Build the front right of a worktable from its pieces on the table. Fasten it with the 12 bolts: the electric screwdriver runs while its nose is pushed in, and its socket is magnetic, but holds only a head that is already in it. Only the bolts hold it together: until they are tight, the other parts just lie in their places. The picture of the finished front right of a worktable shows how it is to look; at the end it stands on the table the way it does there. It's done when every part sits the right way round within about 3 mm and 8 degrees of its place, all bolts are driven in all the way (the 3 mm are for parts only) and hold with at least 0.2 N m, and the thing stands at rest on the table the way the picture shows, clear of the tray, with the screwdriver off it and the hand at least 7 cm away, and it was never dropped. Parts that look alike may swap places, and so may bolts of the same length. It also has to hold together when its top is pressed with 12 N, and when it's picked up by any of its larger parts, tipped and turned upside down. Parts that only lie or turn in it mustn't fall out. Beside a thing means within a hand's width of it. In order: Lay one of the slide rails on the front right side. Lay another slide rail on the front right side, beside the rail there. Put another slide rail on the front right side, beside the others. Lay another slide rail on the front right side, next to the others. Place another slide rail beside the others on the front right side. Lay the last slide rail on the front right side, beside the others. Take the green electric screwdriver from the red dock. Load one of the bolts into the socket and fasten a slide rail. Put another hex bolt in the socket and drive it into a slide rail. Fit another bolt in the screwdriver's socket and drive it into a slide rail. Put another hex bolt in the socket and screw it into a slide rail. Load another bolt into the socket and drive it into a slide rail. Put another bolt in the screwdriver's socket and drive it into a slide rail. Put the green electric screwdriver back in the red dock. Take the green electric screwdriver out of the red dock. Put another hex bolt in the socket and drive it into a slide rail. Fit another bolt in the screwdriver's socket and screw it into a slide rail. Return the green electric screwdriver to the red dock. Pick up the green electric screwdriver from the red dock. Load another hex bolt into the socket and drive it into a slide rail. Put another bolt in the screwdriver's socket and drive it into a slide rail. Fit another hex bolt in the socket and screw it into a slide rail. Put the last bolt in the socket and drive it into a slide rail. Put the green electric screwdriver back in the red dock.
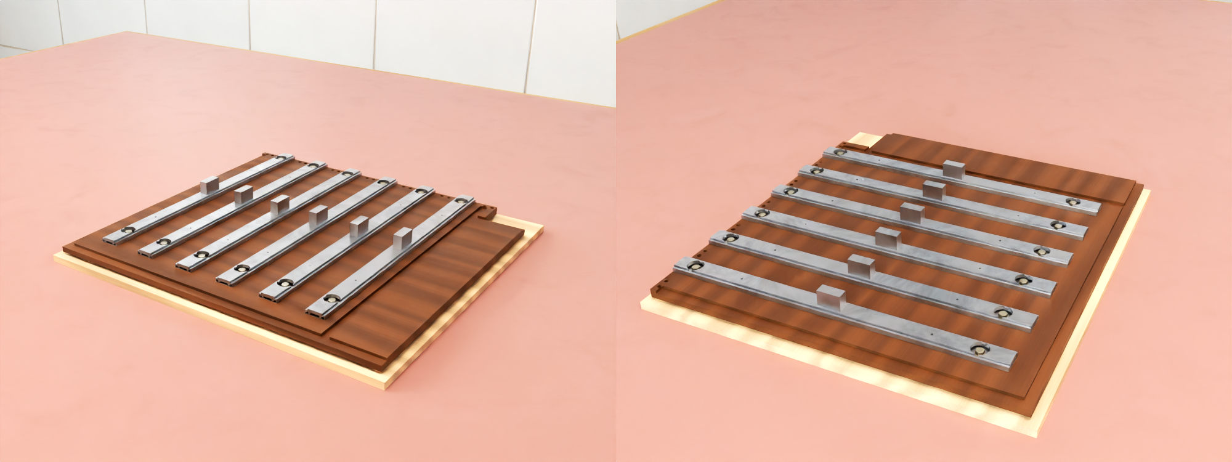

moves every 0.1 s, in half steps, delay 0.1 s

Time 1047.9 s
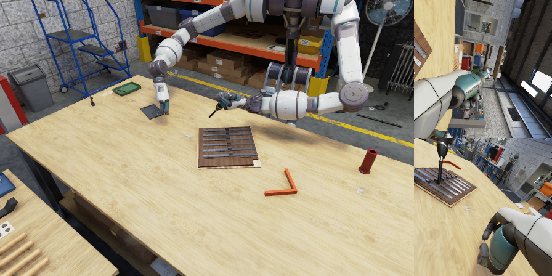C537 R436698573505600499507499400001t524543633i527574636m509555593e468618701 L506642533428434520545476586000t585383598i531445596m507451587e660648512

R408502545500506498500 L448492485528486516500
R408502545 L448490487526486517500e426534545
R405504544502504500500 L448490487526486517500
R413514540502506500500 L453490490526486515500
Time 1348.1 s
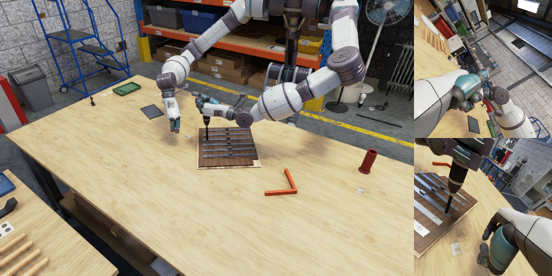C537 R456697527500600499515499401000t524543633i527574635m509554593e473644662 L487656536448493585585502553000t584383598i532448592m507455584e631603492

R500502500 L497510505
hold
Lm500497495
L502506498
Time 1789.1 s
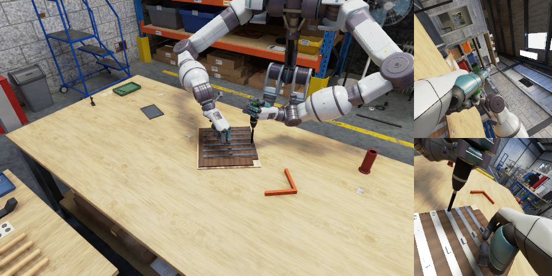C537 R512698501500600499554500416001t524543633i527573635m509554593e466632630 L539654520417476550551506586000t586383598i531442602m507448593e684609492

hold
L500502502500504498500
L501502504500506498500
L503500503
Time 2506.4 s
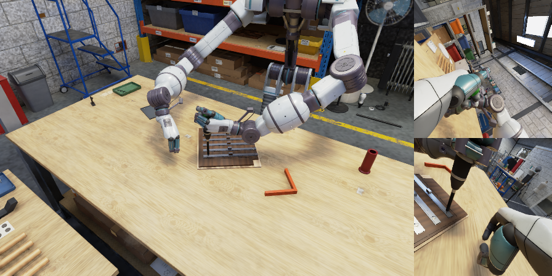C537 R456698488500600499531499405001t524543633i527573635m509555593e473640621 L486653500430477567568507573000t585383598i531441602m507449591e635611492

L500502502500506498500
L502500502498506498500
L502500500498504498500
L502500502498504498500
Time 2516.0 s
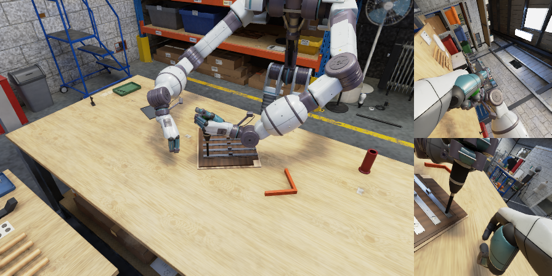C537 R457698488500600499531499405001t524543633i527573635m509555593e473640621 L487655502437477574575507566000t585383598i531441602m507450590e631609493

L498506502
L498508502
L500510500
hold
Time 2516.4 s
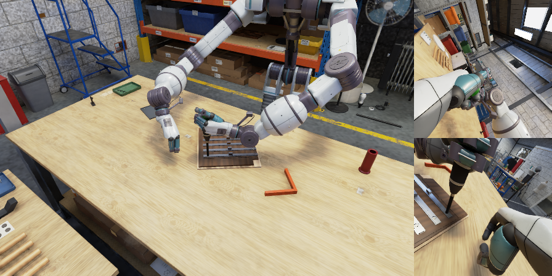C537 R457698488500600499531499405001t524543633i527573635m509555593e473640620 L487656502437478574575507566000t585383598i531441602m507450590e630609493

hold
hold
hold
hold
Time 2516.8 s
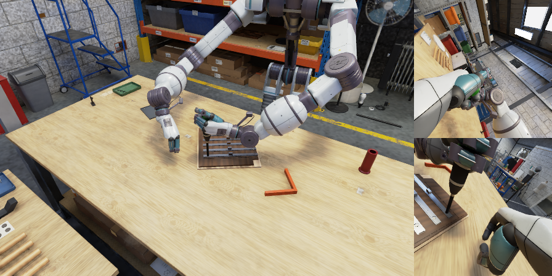C537 R457698488500600499531499405001t524543633i527573635m509555593e473640620 L487656502437478574575507566000t585383598i531441602m507450590e630609493

hold
hold
L500506500
hold
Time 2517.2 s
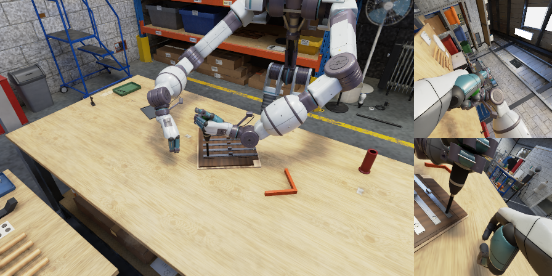C537 R457698488500600499531499405001t524543633i527573635m509555593e473640620 L487656502437478574575507566000t585383598i531441602m507450590e630609493

hold
hold
hold
hold
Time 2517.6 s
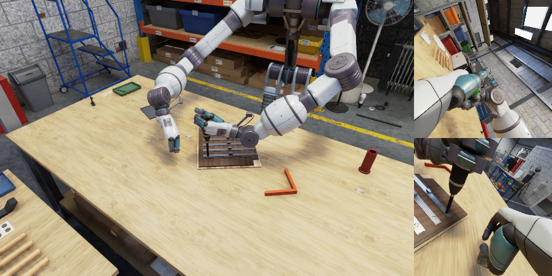C537 R457698488500600499531499405001t524543633i527573635m509555593e473640620 L487656503437478574575508566000t585383598i531441602m507450590e630609493

hold
hold
L502502498
L501500496
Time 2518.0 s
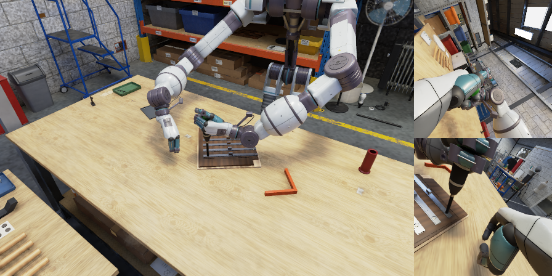C537 R457698488500600499531499405001t524543633i527573635m509555593e473640620 L487656503437478574575507566000t585383598i531441602m507450590e630609493

L503498495
L502498498
L502498498
hold
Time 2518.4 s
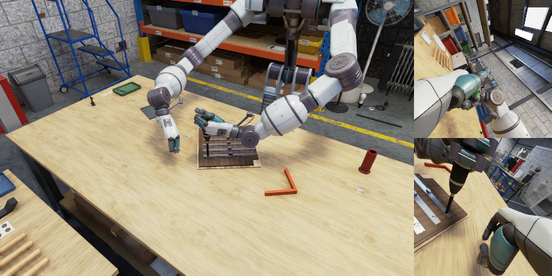C537 R457698488500600499531499405001t524543633i527573635m509555593e473640621 L487656502437477574575507566000t585383598i531441602m507450590e631609493

hold
hold
hold
hold
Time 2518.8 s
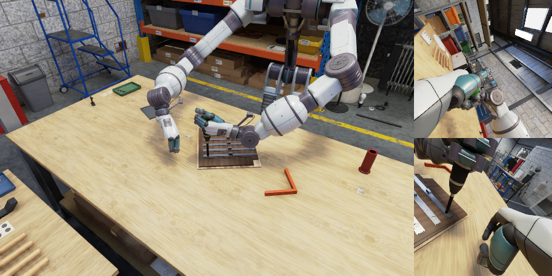C537 R456698488500600499531499405001t524543633i527573635m509555593e473640620 L487656502437477574575507566000t585383598i531441602m507450590e631609493

hold
hold
hold
hold
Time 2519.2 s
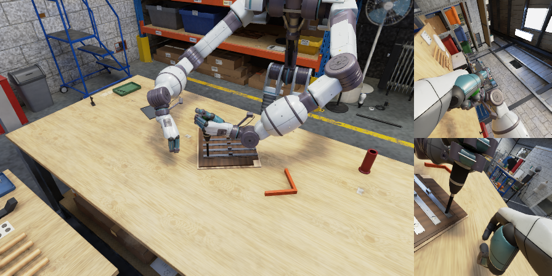C537 R457698488500600499531499405001t524543633i527573635m509555593e473640620 L487656502437477574575507566000t585383598i531441602m507450590e631609493

hold
hold
hold
hold
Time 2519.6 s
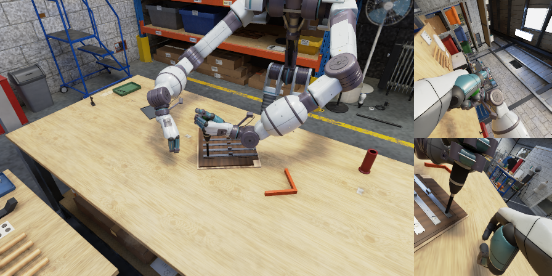C537 R457698488500600499531499405001t524543633i527573635m509555593e473640621 L487656502437477574575507566000t585383598i531441602m507450590e631609493

hold
hold
hold
L498502502
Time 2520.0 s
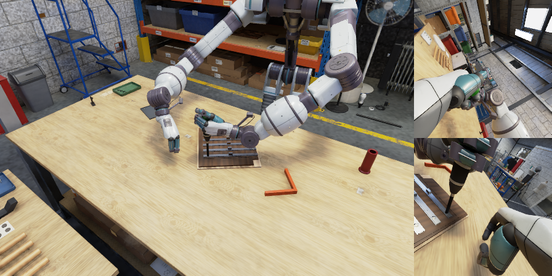C537 R457698488500600499531499405001t524543633i527573635m509555593e473640621 L487656502437477574575507566000t585383598i531441602m507450590e631609493

L497506505
L497508505
L498510502
hold
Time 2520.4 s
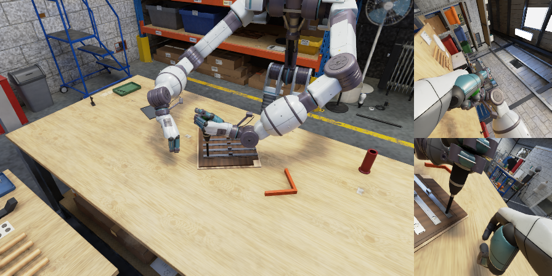C537 R457698488500600499531499405001t524543633i527573635m509555593e473640620 L487656502437478574575507566000t585383598i531441602m507450590e630610493

hold
L502506500
hold
hold
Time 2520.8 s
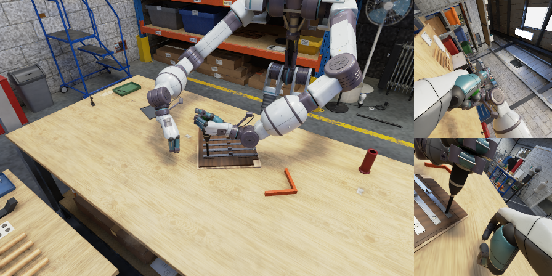C537 R457698488500600499531499405001t524543633i527573635m509555593e473640620 L487657502436478574574507566000t585383598i531441602m507450590e630610493

hold
L502502498
L503498495
L503498495
L501500496
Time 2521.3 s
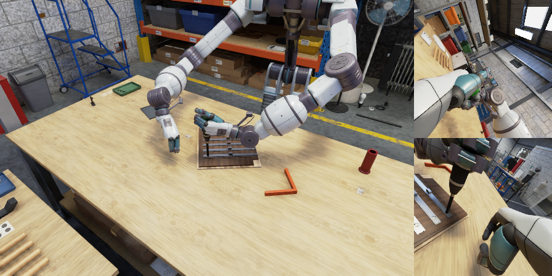C537 R457698488500600499531499405001t524543633i527573635m509555593e473640621 L487656502437478574575507566000t585383598i531441602m507450590e631609493

L500500498
hold
hold
hold
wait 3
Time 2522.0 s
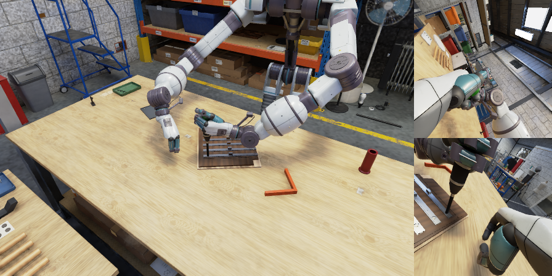C537 R457698488500600499531499405001t524543633i527573635m509555593e473640621 L487656502437477574575507566000t585383598i531441602m507450590e631609493

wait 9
L500504502
L501506504
L501508504
L500508502
hold
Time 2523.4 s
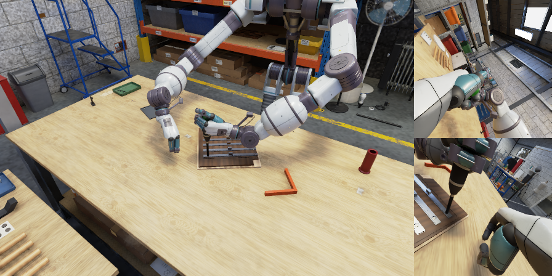C537 R457698488500600499531499405001t524543633i527573635m509555593e473640620 L487656502437478574575507566000t585383598i531441602m507450590e631610493

hold
hold
hold
L500500498
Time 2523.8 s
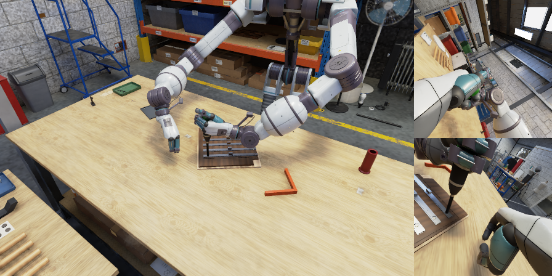C537 R457698488500600499531499405001t524543633i527573635m509555593e473640620 L487657502437478574575508566000t585383598i531441602m507450590e631610493

L501496496
L503494495
L502496498
L500494500
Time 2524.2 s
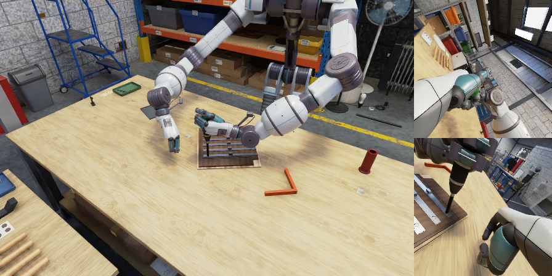C537 R457698488500600499531499405001t524543633i527573635m509555593e473640621 L487656502437477574575507566000t585383598i531441602m507450590e631609493

L500492500e497492497
L500490500
L500490500
hold
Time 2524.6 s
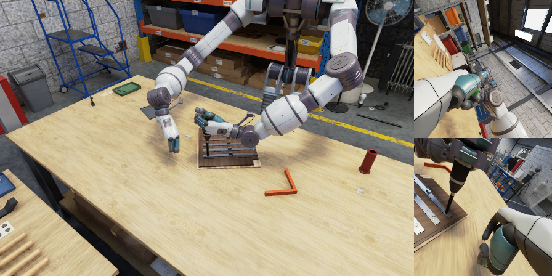C537 R456698488500600499531499405001t524543633i527573635m509555593e473640621 L487654501437476574575507566000t585383598i531441602m507450590e631609492

hold
L500500500
L500498500
hold
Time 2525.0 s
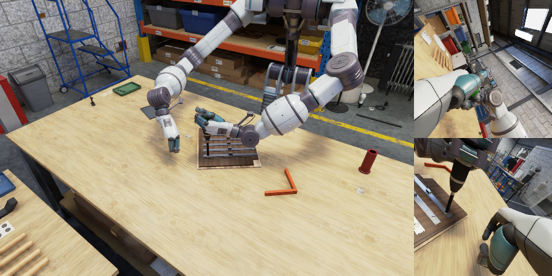C537 R456698488500600499531499405001t524543633i527573635m509555593e473640621 L487654501437476574575507566000t585383598i531441602m507450590e631608492

hold
hold
hold
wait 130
R497500507500502500500 L500496500
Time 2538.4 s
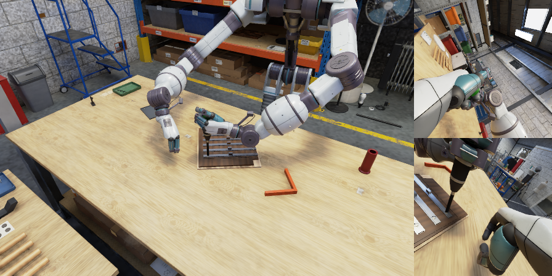C537 R457698488500600499531499405001t524543633i527573635m509555593e473640621 L487654501437476574575507566000t585383598i531441602m507450590e631608492

R490498521500506500500 L498490502
R478498542500514498500 L498482502
R468498569500522498500 L497472505500498500500
R458500587500526498500 L498468509505496503500
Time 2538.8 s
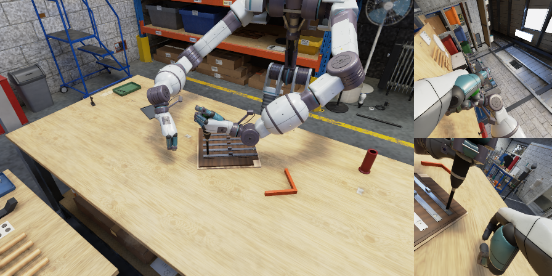C537 R453698494501600500524499403001t524543633i527573635m509555593e472640626 L487652501437476574575507566000t585383598i531441602m507450590e632607492

R453500594500528498500e476488604 L501472514512492508500
R451502595500530498500 L504480518517488511500
R453502594500530498500 L505488521521488512500
R457502593500530498500 L505490523521486514500
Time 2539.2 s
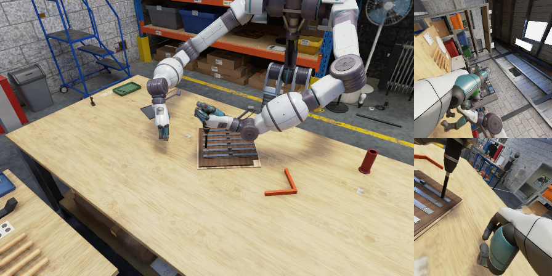C537 R443698514501600499503499400001t524543633i527573635m509555593e467638647 L487646504434465566570504572000t585383598i531441602m507450590e635611492

R456500596500532498500 L503492524524484515500e509556521
R454500598500532498500 L502494526524486515500
R451500601500530498500 L500494529524486515500
R449504601502530498500 L500494527524484515500
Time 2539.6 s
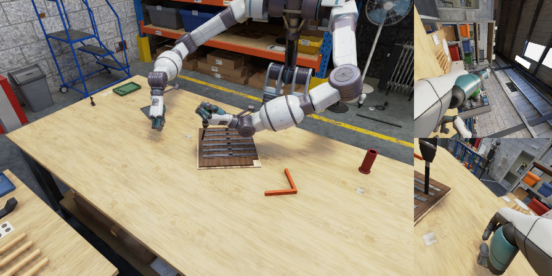C537 R434698535502600498479498402001t524543633i527573635m509555593e465633669 L488644509432448552562498579000t585383598i531441602m507450590e638622496

R449506601502530498500 L500494527526484515500
R448504600500530500500 L500492527526486515500
R450502597500532500500 L500494529526486515500
R453502594500532498500 L500494529524484515500e482552541
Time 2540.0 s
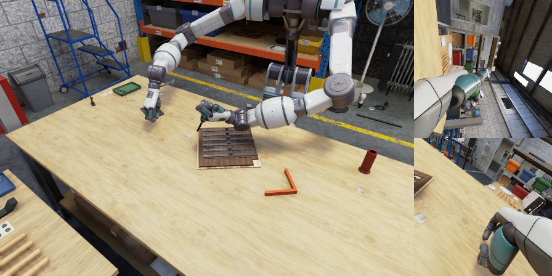C537 R422699557503600497458499409001t524543633i527573635m509555593e464623687 L488642513434433533553489584000t585383598i531442602m507450590e637634503

R454500596500530498500 L498494527524484515500
R454496596500530500500e495422559 L498492527526484515500m501499495
R454498598500532500500e483394545 L498494527526484515500
R454500598500532498500e472362523 L498492529526486517500
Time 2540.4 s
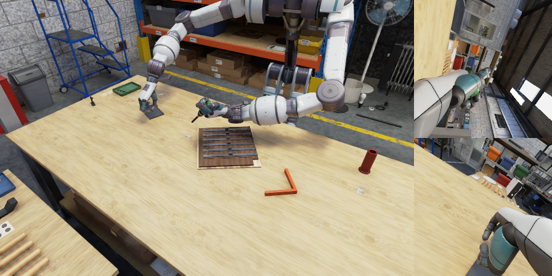C537 R412698577503600495438498422001t524543633i527573635m509555593e464609701 L488641518439422512545479587000t585383598i531442602m507450590e634645512

R450500599500530498500e465340498 L496490528526486517500
R451500601500530500500e469342478 L496490528526484515500i500501496
R457506604502530498500e477366470 L496498528523486513500
R459502591500528498500 L497486523521486514500
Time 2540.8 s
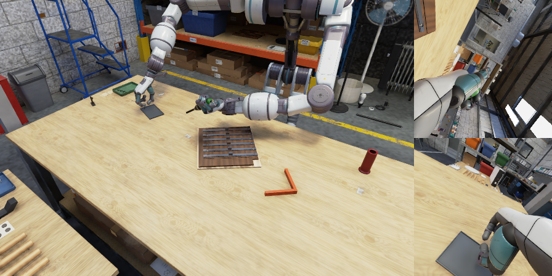C537 R402699599503600494422498438001t524543633i527573635m509555593e457578702 L488640523447415491538467586000t585383598i531442602m507451590e629655522

R470528568500522498500 L498492519519488512500
R480548541500514500500 L498498519516492509500
R489548515 L496494511512494508500
R496534501 L495494507508496507500
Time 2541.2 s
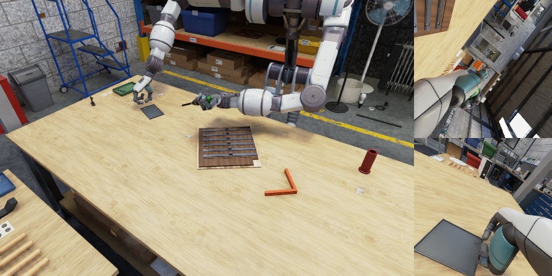C537 R396705611503600493414499449001t524543633i527573635m509555593e456571701 L488638526455414477535460585000t585383598i531442601m507451589e624659531

R502518500 L500498502505498503500
hold
hold
L500500500502500502500
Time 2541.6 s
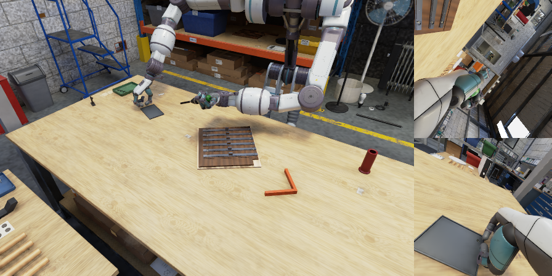C537 R396709611502600493414499449001t524543633i527573635m509555593e458577703 L488638526457413474534458584000t585383598i531442601m507451589e622660533

hold
hold
hold
L500496500
R500500500
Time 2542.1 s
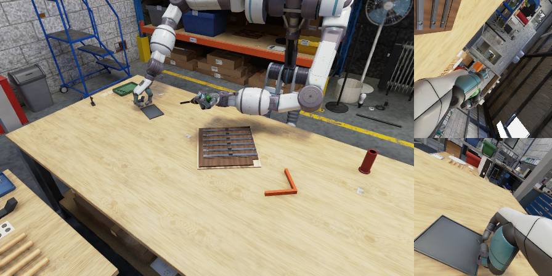C537 R396709611502600493414499449001t524543633i527573635m509555593e458577703 L488638526458413474534458584000t585383598i531442601m507451589e622661534

hold
hold
hold
hold
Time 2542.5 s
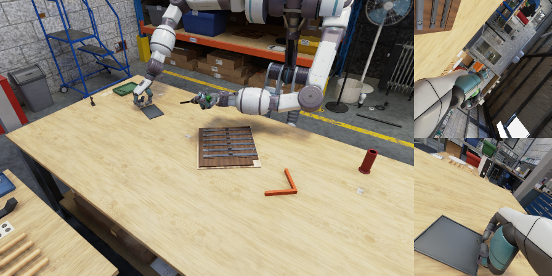C537 R396709611502600493414499449001t524543633i527573635m509555593e458578703 L488638526458413474534458584000t585383598i531442601m507451589e622661534

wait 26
R502500491e499506496
R503502477
R505506474
R501506485
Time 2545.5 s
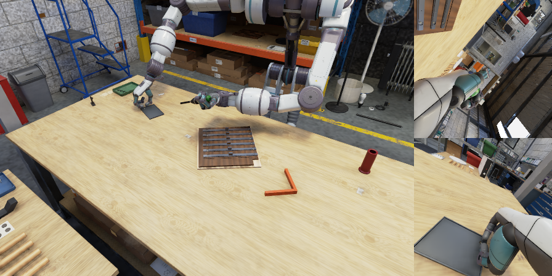C537 R397709608502600493414499449001t524543633i527573635m509555593e458580703 L488639526458413474534458584000t585383598i531442601m507451589e622661534

R502508498
R502508500t500503499i500498499m500500499
R502506500t501506498i501495498m500499496
Rt501508497i501493497
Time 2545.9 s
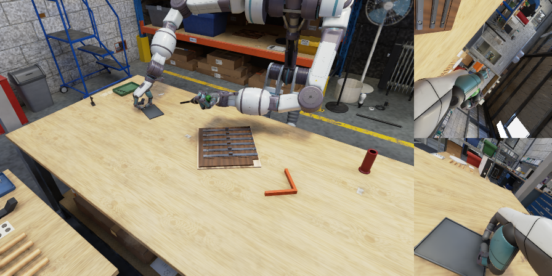C537 R397711607502600493414499449000t524544633i527573634m509555592e459584704 L488638526458413474534458584000t585383598i531442601m507451589e622661534

R500498500500494500500i501495498m500500496
R500498502500484500500t499497502i499503502m500500503
R501498504500476500500m500500503
R503500505500472498500m500500503
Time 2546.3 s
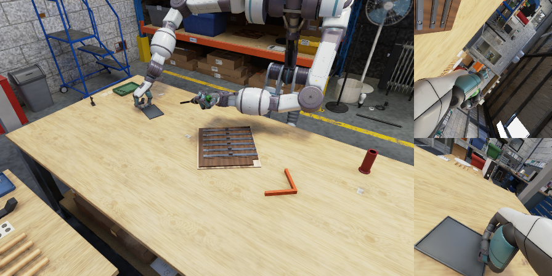C537 R397711607503600494418499442000t524548632i527570634m509554590e458584703 L488638526458413474534458584000t585383598i531442601m507451589e622661534

R503500503500472498500m500501502
R503500503500472500500t500499500
R503500503500474500500
R503498503500478500500
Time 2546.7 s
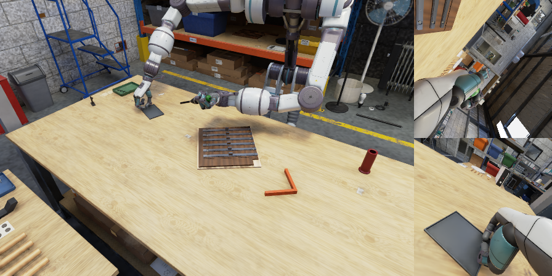C537 R398711608504600495432499427000t524545633i527572635m509555593e458582703 L488638526458413474534458584000t585383598i531442601m507451589e622661534

R503500503500482500500
R501500504500484500500
R502500500500486498500
R502500500500490500500
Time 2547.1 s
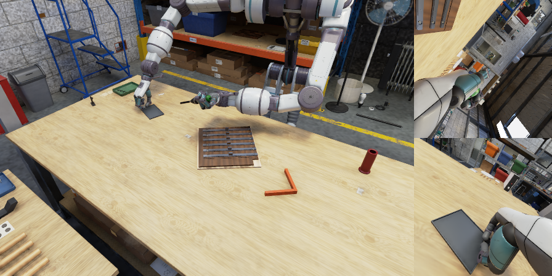C537 R398711609504600495442499418000t524545633i527572635m509555593e458582702 L488638526458413474534458584000t585383598i531442601m507451589e622661534

R502500502
R498496502500502500500t500498500i500502500
R495492505500510498500
R492492508500516500500
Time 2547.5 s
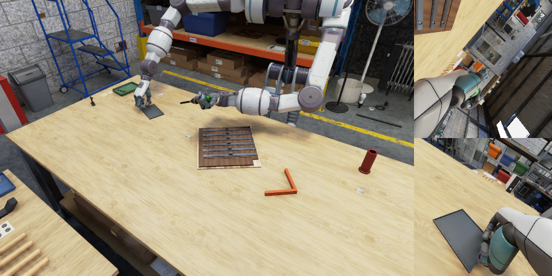C537 R398711609505600495443499418000t524544633i527573635m509555593e458582702 L488638526458413474534458584000t585383598i531442601m507451589e622661534

R492492510500518500500
R494494510500518500500
R493494508500518500500
R495496503500512500500
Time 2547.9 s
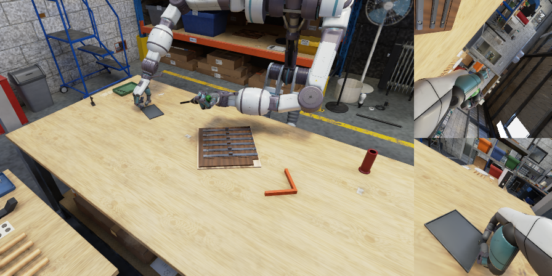C537 R396709611505600495433499426001t524543633i527574635m509555593e457578702 L488638526458413474534458584000t585383598i531442601m507451589e622661534

R496498501500506500500
hold
hold
hold
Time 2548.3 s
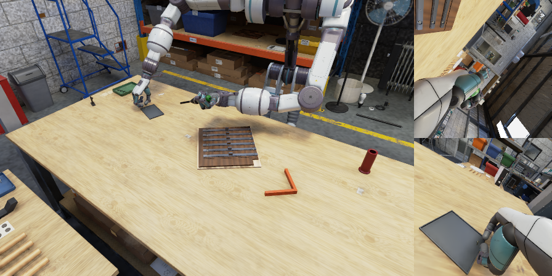C537 R395709611504600494430499429001t524543633i527574635m509555593e457577702 L488638526458413474534458584000t585383598i531442601m507451589e622661534

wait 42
R498492502
R495484505
R487484515
R479492525
